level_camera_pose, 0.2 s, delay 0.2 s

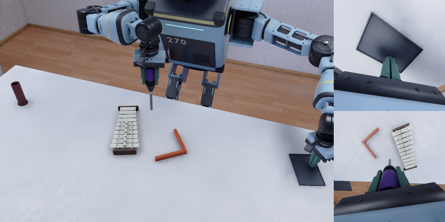R -63 697 953, -1 100 -5, -100 0 7, 37. L 562 942 756, 0 100 0, -31 0 95, 2. Base. Camera 965, 0 67 75, 100 0 0
R484674488499600495400500507037 L641736439500600500469500595002 B500500500

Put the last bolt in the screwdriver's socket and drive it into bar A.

R484674488499600495400500507001 L630728442491600503474495596000
